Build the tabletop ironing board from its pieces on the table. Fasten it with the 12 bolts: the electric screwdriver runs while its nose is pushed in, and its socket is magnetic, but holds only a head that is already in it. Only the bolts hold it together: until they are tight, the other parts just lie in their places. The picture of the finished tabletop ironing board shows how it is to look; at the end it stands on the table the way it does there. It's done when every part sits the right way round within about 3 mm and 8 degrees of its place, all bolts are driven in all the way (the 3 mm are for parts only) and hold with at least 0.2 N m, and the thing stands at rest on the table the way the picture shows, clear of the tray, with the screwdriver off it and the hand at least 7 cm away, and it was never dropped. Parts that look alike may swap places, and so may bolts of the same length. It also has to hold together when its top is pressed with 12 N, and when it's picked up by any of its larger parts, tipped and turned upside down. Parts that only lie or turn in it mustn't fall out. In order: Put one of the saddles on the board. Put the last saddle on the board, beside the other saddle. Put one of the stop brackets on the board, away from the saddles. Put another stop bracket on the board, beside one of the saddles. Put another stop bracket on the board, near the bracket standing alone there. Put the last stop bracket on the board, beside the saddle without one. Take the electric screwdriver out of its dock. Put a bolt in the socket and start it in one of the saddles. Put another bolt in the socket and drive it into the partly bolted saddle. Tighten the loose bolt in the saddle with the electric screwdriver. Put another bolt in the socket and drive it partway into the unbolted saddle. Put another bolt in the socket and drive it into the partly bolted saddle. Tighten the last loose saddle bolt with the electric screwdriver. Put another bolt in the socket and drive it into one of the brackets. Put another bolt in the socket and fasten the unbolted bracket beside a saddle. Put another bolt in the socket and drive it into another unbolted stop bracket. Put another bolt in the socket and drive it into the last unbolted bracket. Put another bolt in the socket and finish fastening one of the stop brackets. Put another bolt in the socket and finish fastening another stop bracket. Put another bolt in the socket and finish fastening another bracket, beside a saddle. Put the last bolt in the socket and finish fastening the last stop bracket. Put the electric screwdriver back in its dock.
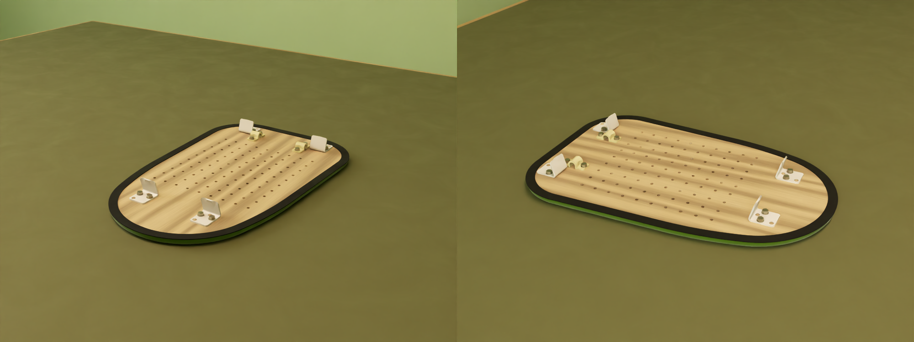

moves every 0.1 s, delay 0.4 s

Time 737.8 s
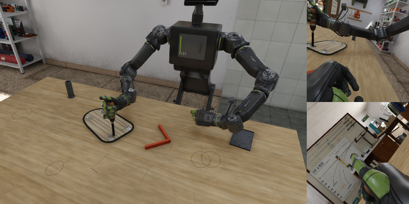C532 R455633435520494402403485481000t566595580i521537573m506531564r489531567l471545574e462643561 L559663472494557582597522492003t517466606i518440608m506456574r490460566l479461560e636616475

hold
hold
hold
R500501501 L505500497497499499500
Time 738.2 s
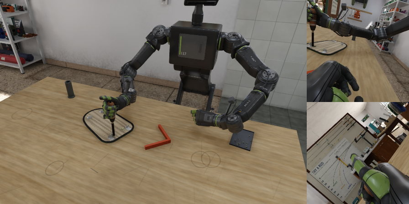C532 R455633435520494402403485481000t566595580i521537573m506531564r489531567l471545574e462643561 L559663472494557582597522492003t517466606i518440608m506456574r490460566l479461560e636616475

R500502501499500499500e501500499 L513501492493499498500
R500503502498500499500 L525502486487499497500
R500505503 L535502481483498497500
R501507503498500500500 L541502477481497496500
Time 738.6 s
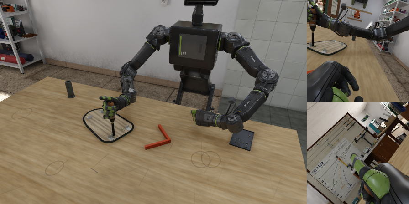C532 R455633435521494402403485481000t566595580i521537573m506531564r489531567l471545574e462643561 L559663471494558581597521493003t517466606i518440608m506456574r490460566l479461560e637616475

R500507503498500499500r500501496 L542503476480498496500
R500507502 L542503476479498495500
R499508502498500498500 L541504476479497495500
R499508503 L540504477479497495500
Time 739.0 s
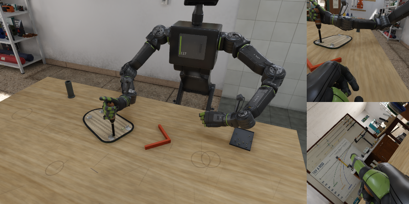C532 R455634436520493402403485481000t566595580i521537573m506531564r489531567l471545574e462644561 L573665462494575566598515492003t517466606i518440608m506456574r490460566l479461560e647610477

Rr500501495 L540505477479498495500
R499508502 L536509477481498496500
L532515479483498496500
L521519486488499497500
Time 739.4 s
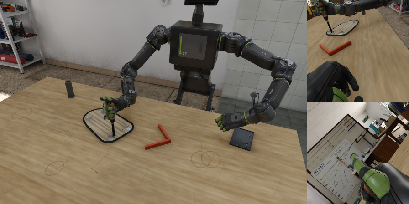C532 R455634436521493402403485481000t567595580i521537573m506531564r489531567l471545574e463644562 L591668450497592539599506492003t517466606i518440608m506456574r490460566l479461560e659604482

L508519495
L500513499
hold
R500507502498500499500 L498500501
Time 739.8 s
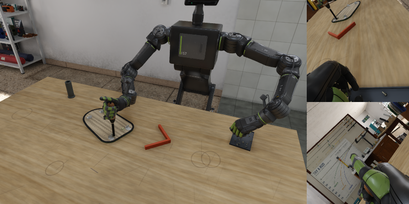C532 R455634436521493402403485481000t567595580i521537573m506531564r489530567l471545574e463644562 L605674441501599516600500494003t517466606i518440608m506456574r490460566l479461560e665603487

hold
hold
hold
Ri500500496m499502496
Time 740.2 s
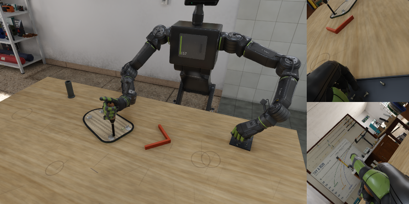C532 R455634436521493402403485481000t567595580i521537573m506531564r489530567l471545574e463644562 L605678440501599515600500494003t517466606i518440608m506456574r490460566l479461560e665604487

hold
hold
hold
L499499500
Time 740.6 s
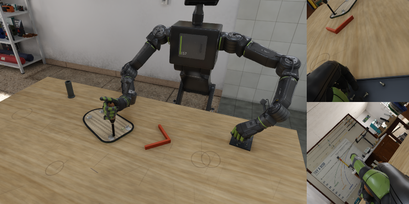C532 R455634436521493403403485480000t567594580i521536573m506531563r489530566l471545574e463644562 L605678440501599515600500494003t517466606i518440608m506456574r490460566l479461560e665604487

hold
hold
hold
hold
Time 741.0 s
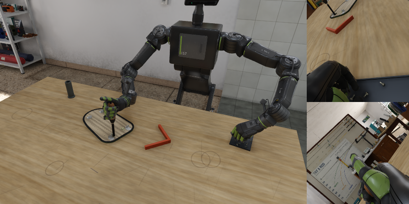C532 R455634436521493402403485481000t567594580i521536573m505531563r489530566l471545574e463644562 L605678440501599515600500494003t517466606i518440608m506456574r490460566l479461560e665604487

hold
hold
hold
R500503501499500499500
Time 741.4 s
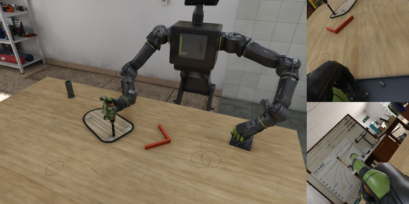C532 R455634436521493402403485481000t567594580i521536573m505531563r489530566l471545574e463644562 L605678440501599515600500494003t517466606i518440608m506456574r490460566l479461560e665604487

R500499500500500499500
R500497500500500499500
R500496501l500499498
R500497501499500500500
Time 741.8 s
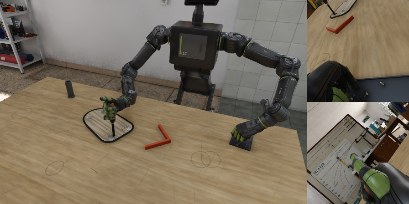C532 R455634436521493402403485481000t567594580i521536572m505531563r489530566l471545574e463644562 L605678440501599515600500494003t517466606i518440608m506456574r490460566l479461560e665604487

hold
R500504504497500499500
R498513506495500498500
R499513505
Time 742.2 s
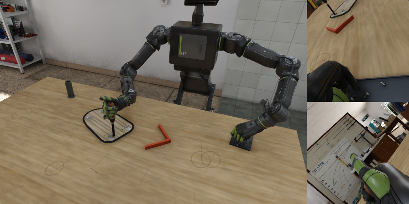C532 R455634435521494402403485480000t567594580i521536572m505531563r489530566l471544574e462643561 L605678440501599515600500494003t517466606i518440608m506456574r490460566l479461560e665604487

R500509502m500502496
R500508500500501499500i500501496r499502495
R500507500
R501504500500500499500
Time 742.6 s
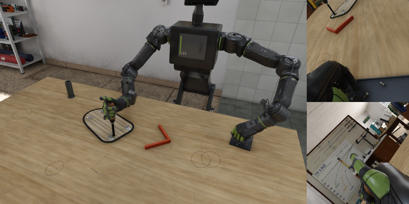C532 R455634437521491403403485480000t567594579i521536572m505531563r489530566l471544574e463645562 L605678440501599515600500494003t517466606i518440608m506456574r490460566l479461560e665604487

R501501500500500499500
R501497500500500499500
R501495500500500499500
hold
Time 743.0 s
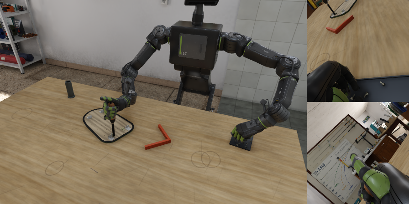C532 R455634436521493402403485480000t567594580i521536572m506531563r489530566l471544574e463644562 L605678440501599515600500494003t517466606i518440608m506456574r490460566l479461560e665604487

R500497501
hold
hold
hold
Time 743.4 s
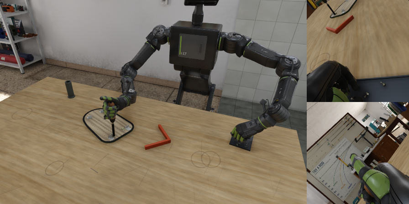C532 R455634436521494402403485480000t567594580i521536572m505531563r489530566l471544574e462644561 L605678440501599515600500494003t517466606i518440608m506456574r490460566l479461560e665604487

hold
hold
hold
hold
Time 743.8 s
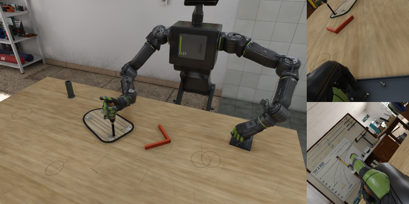C532 R455633436521494402403485480000t567594580i521536572m505531563r489530566l471544574e463644562 L605678440501599515600500494003t517466606i518440608m506456574r490460566l479461560e665604487

hold
hold
hold
hold
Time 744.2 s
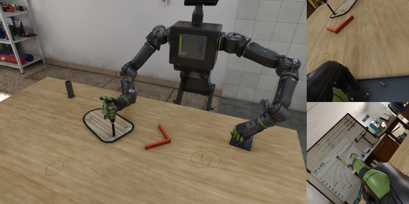C532 R455633436521493402403485480000t567594580i521536572m505531563r489530566l471544574e463644561 L605678440501599515600500494003t517466606i518440608m506456574r490460566l479461560e665604487

hold
R500498501
hold
hold
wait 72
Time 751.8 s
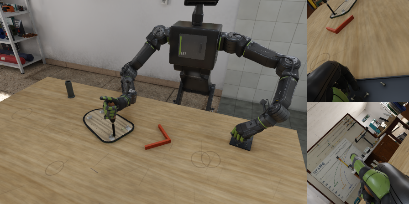C532 R455633436521493402403486480000t567594580i521536572m505531563r489530566l471544574e463644561 L605678440501599515600500494003t517466606i518440608m506456574r490460566l479461560e665604487

hold
hold
hold
hold
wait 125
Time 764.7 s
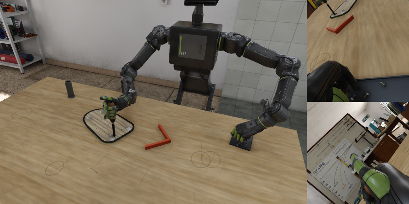C532 R455633436521493402403486480000t567594580i521536572m505531563r489530566l471544574e463644561 L605678440501599515600500494003t517466606i518440608m506456574r490460566l479461560e665604487

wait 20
L499501504500501500500
L497505508500503500500
L497506508
L498505504
L500504502
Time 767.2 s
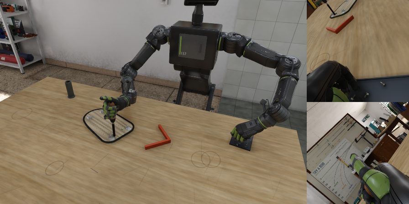C532 R455633436521493402403486480000t567594580i521536572m505531563r489530566l471544574e463644561 L605678440501599515600500493003t517466606i518440608m506456574r490460566l479461560e665604487

L501503501
L501503501
L500503501
L500502501
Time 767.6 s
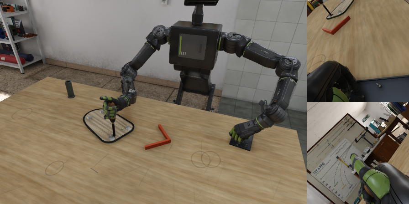C532 R455633436521493402403486480000t567594580i521536572m505531563r489530566l471544574e463644561 L604681442502599515600500491003t517466606i518440608m506456574r490460566l479461560e665605487

L500501502
hold
L501500502
hold
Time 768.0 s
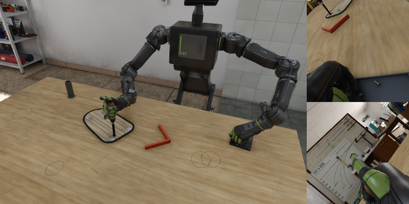C532 R455633436521493402403486480000t567594580i521536572m505531563r489530566l471544574e463644561 L604683442502599515600500491003t517466606i518440608m506456574r490460566l479461560e664606487

hold
Lt500500501
hold
hold
L500500501t500499501i500502501
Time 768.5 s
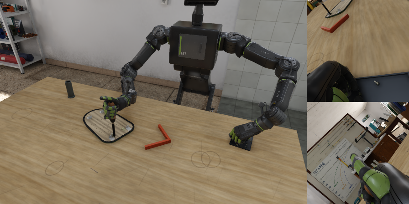C532 R455633436521493402403486480000t567594580i521536572m505531563r489530566l471544574e463644561 L604683442501599515600500491002t517465606i518441608m506456574r490460566l479461560e665606487

Lt500499500i500502500
L500501501t501497498i501504498m500500498r500499498l500499498
Lt501496498i501504498m500500497r500500497l501500497
Lm500500497r500500497l501499497
Lm500500497r500500497l501499497
Lt500498500i500501500m500500497r500500497
Li500501500m500500497r500500497l500500498
Lt500498500i500502500m500500497r500500497l500500498
Lm500500497l500500498
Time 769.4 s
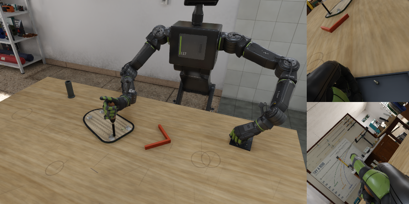C532 R455633436521493402403486480000t567594580i521536572m505531563r489530566l471544574e463644561 L604684442501599515600500491000t518461604i519445606m506456571r490460563l479460556e664606487

Lt500498500i500502500m500500497r500499497l500499498
Lm500500497l500499498
Lm500499498
Lt500497499i501503499m500499498r499499499l500499499
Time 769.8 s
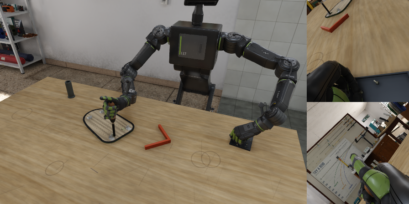C532 R455633436521493402403486480000t567594580i521536572m505531563r489530566l471544574e463644561 L604684442502599515600500491000t518460604i519446606m506456567r490460559l479460554e664606487

hold
Li500503499r499498499
L500499502i500502499
L500496502t500498499m500500501r500499500
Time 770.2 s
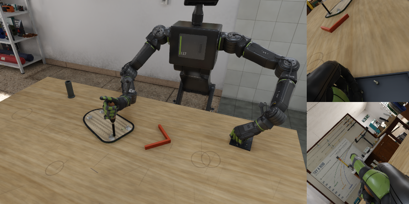C532 R455633436521493402403486480000t567594580i521536572m505531563r489530566l471544574e463644561 L604683442501599515600500491000t518460605i519446606m506455563r490458556l478458551e664606487

L501492501m500500502r500500501l500501501
L500488501t500499500i500501500r500501502
L500487501m500501502r500501502l501501502
L500487501m500501502
L500490501t500498499i500502499r500500501
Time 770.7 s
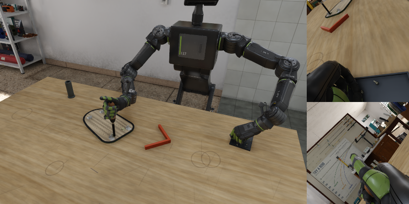C532 R455633436521493402403486480000t567594580i521536572m505531563r489530566l471544574e463644561 L605683443502599515600500491000t518460605i519446607m506455563r490457556l478458551e665606487

L499494501r500500501l500500501
Lm500500501
hold
hold
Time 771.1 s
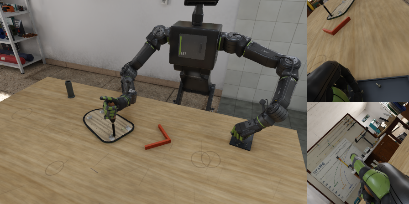C532 R455633436521493402403486480000t567594580i521536572m505531563r489530566l471544574e463644561 L605678442501599515600500491000t518460606i519446607m506456565r490458558l479459553e666604488

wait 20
L500499502
L500502502
L500505501
L499508501
L499509501
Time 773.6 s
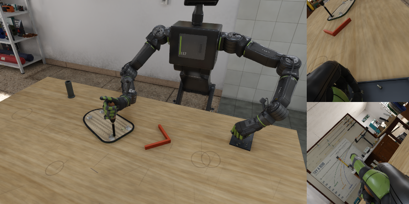C532 R455633436521493402403486480000t567594580i521536572m505531563r489530566l471544574e463644561 L604677442502599515600500491000t518460606i519446607m506456566r490458559l478459554e666604488

L500508501
L500507501
hold
hold
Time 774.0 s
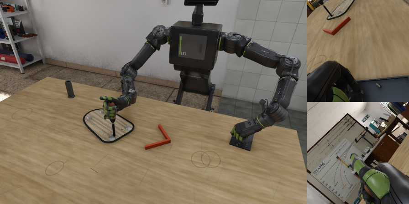C532 R455633436521493402403486480000t567594580i521536572m505531563r489530566l471544574e463644561 L604680442502599515600500491000t518460606i519446607m506456566r490458559l478459554e665605487

L500499501
hold
hold
hold
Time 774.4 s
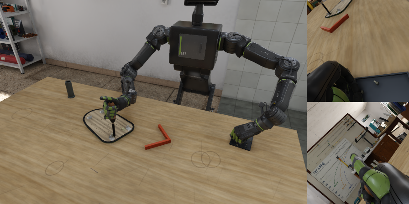C532 R455633436521493402403486480000t567594580i521536572m505531563r489530566l471544574e463644561 L604683442502599515600500491000t518460606i519446607m506456566r490458559l478459554e665606487

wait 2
Lt500499500i500501500
Lt500501500i500499500
Lt500503500i500497500
Lt500505501i499495500
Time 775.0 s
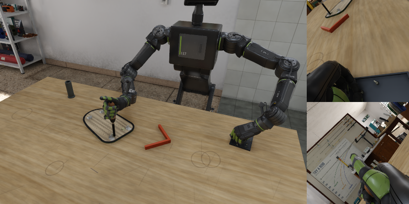C532 R455633436521493402403486480000t567594580i521536572m505531563r489530566l471544574e463644561 L604683442502599515600500491000t518460605i519446607m506456566r490458559l478459554e665606487

Lt500504500
Lt500503501
Lt500503500i500499500
hold
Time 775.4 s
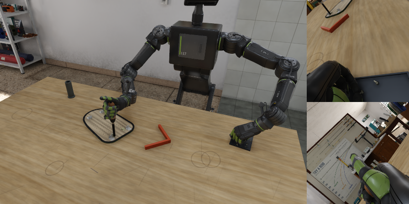C532 R455633436521493402403486480000t567594580i521536572m505531563r489530566l471544574e463644561 L604683442502599515600500491000t518462605i519444607m506456567r490458559l478459554e665606487

hold
L500498501
L499494500t500499500
L499490499m500500501r500500501l500500501e499494498
L500488499t500500501i500499501m500500502r500501503l500501502
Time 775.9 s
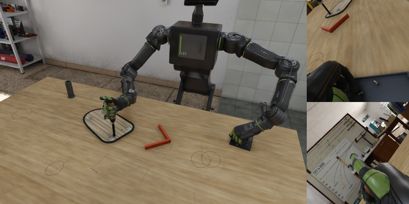C532 R455633436521493402403486480000t567594580i521536572m505531563r489530566l471544574e463644561 L604683442502599515600500491002t518466605i519441607m506456567r490458559l478459554e665606487

L500488499m500500502r500502503l500501504
L500492500m500500502r500502503
Lt500501500m500500506r500501503l501501503
Ll501500501
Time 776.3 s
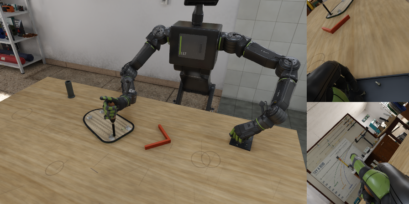C532 R455633436521493402403486480000t567594580i521536572m505531563r489530566l471544574e463644561 L604680442501599515600500491001t518465606i518441607m506456567r490458560l478459555e665604487

Lm500500502r500500502l501500501
Lm500500501l500500501
hold
hold
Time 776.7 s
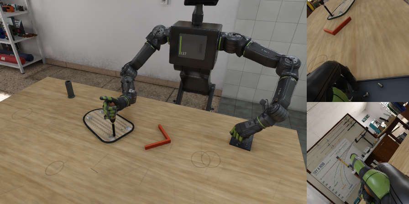C532 R455633436521493402403486480000t567594580i521536572m505531563r489530566l471544574e463644561 L604679441501599515600500491003t518466606i519440608m506457573r490460564l479461559e665604487

Lr500499501
hold
hold
hold
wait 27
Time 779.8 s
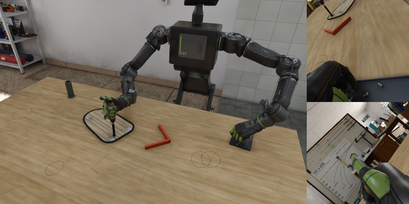C532 R455633436521493402403486480000t567594580i521536572m505531563r489530566l471544574e463644561 L604679441502599515600500491003t518466606i519440608m506457574r490460566l479461560e665604487

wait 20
L501501504500499500500
L502505508500497500500
L502506508
L501503504
L500502502
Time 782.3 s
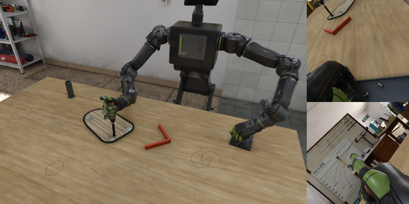C532 R455633436521493402403486480000t567594580i521536572m505531563r489530566l471544574e463644561 L604679442501599515600500491003t518466606i519440608m506457574r490459566l479461560e665604487

L500503501
L500503501
L500502501
L499502501
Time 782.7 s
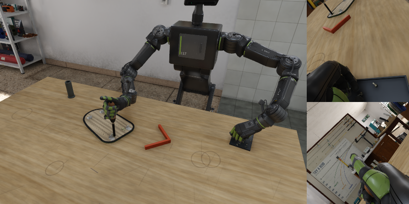C532 R455633436521493402403486480000t567594580i521536572m505531563r489530566l471544574e463644561 L605681444501599515600500494003t518466606i519440608m506457574r490459566l479461560e667604488

L499501501
L499501501
Li499499500
L500500501
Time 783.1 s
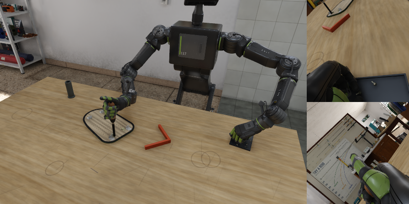C532 R455633436521493402403486480000t567594580i521536572m505531563r489530566l471544574e463644561 L605683444501599515600500494003t518466606i519441608m506457574r490459566l479461560e666605488

Li499498501
Lt499500501
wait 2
Lt500499501i500501501
Lt500499500i500501500r500500499
L500501501t501496499i501503499m500500498r500500497l500500498
Li501504498m500500497l501500497
L501501501t500497499m500500497r500500497
Lt500498499m500500497r500500497l501499497
Li500501500m500500497r500500497
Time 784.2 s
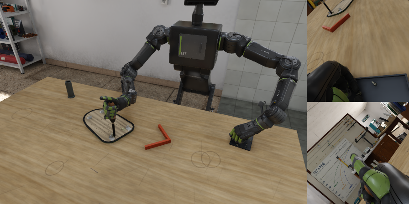C532 R455633436521493402403486480000t567594580i521536572m505531563r489530566l471544574e463644561 L605683443501599515600500494001t518465606i518441607m506457574r490459566l479461559e666605488

Lt500499500i500501500m500500497r500500497l500500498
Lt500499500i500502500m500500497r500500497l500500498
Lt500499500m500500497l500500498
Lt500498500m500500497r500499497l500499498
